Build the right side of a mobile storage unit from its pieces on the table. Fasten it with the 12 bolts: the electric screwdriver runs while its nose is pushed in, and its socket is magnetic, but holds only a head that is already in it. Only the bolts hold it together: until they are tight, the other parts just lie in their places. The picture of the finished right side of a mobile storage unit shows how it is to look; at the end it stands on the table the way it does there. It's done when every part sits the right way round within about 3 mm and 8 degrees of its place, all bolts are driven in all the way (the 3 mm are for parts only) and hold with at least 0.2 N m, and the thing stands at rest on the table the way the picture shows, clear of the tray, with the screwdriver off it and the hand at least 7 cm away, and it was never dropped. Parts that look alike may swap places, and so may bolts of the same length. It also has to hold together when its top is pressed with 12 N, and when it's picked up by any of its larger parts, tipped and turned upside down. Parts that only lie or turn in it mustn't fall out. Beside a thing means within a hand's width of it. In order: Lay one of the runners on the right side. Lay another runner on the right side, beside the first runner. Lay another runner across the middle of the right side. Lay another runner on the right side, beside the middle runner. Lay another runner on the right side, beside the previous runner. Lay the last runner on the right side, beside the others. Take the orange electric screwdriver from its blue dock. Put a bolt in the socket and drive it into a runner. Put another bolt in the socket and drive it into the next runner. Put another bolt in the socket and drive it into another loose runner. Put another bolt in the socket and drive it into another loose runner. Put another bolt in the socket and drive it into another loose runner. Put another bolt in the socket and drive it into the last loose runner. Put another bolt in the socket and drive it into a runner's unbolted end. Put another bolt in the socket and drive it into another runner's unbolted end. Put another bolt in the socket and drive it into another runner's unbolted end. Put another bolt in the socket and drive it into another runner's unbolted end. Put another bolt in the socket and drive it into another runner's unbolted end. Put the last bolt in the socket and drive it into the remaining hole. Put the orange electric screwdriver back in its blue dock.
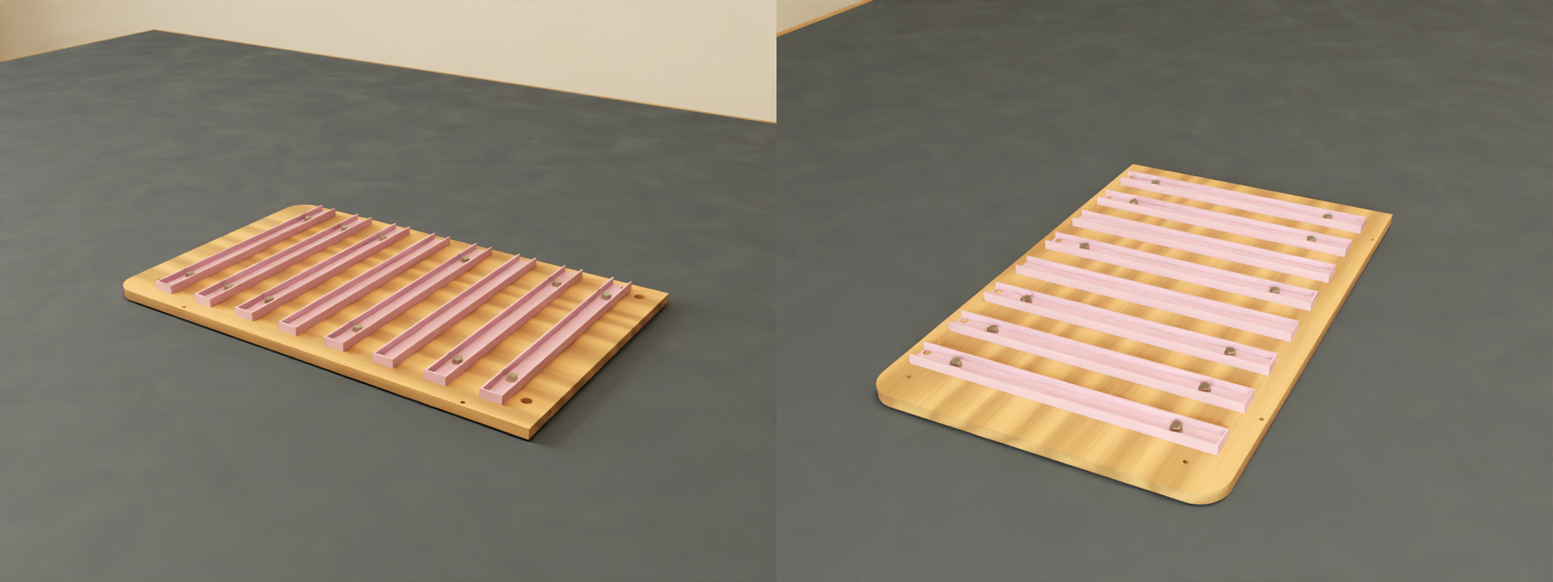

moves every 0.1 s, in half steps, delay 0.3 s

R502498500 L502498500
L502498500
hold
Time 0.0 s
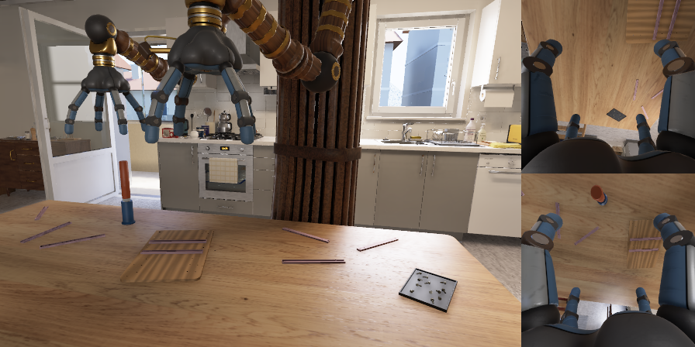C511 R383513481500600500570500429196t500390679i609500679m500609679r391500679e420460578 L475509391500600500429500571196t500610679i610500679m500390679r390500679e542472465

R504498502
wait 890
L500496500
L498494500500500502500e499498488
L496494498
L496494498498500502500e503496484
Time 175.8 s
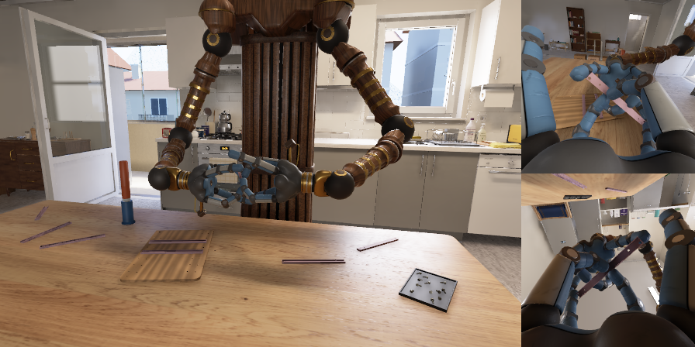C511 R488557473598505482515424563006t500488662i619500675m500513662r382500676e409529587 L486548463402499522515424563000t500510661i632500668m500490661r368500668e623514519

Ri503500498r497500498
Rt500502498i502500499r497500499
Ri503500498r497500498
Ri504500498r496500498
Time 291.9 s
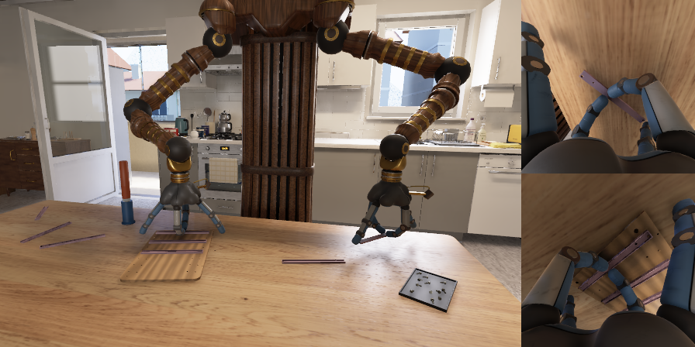C511 R435600483500600504505504400007t500487663i632500668m500513663r369500669e374500559 L602595473500600500548500412007t500513664i637500665m500487663r368500669e669464525

R500502504
hold
R498500500
R498500500
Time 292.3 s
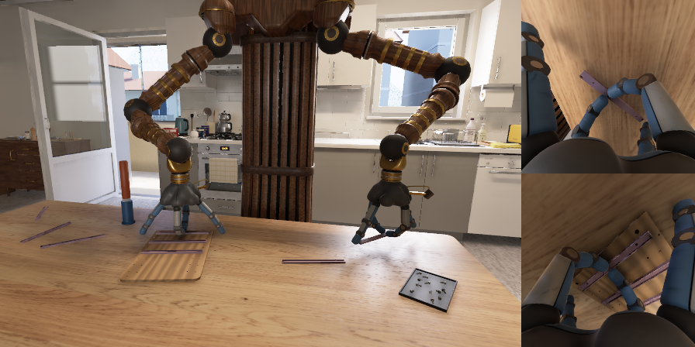C511 R435600484499600504505504400006t500488663i632500668m500513663r369500669e374500560 L602595473500600500548500412006t500512663i637500665m500487663r368500669e669464525

hold
Rm500497498 Lm500503498
hold
hold
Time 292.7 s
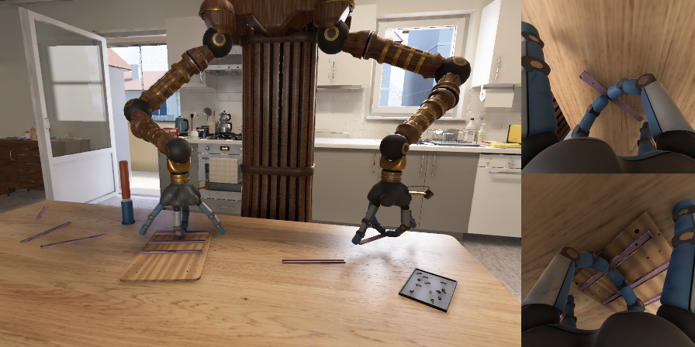C511 R435600483500600504505504400006t500487663i632500668m500513663r369500669e374500559 L602595473500600500548500412005t500512663i637500665m500487662r368500669e669464525

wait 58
Rm500497499
hold
hold
R498502504t500502498
hold
Rt500502499m500496498
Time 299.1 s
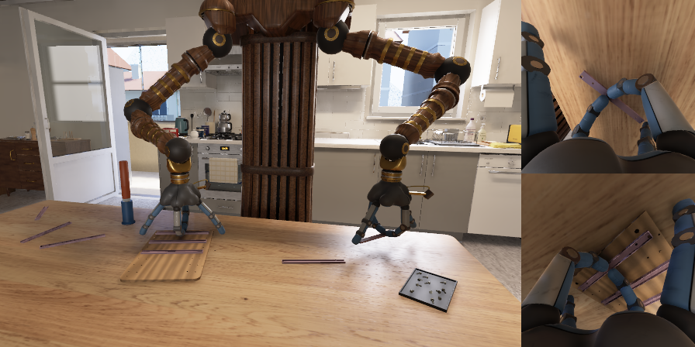C511 R435600483499600504505504400006t500487663i632500668m500513663r369500669e374500559 L602595473500600500548500412005t500512663i637500665m500488662r368500669e669464525

R500500502
hold
Lm500501500
hold
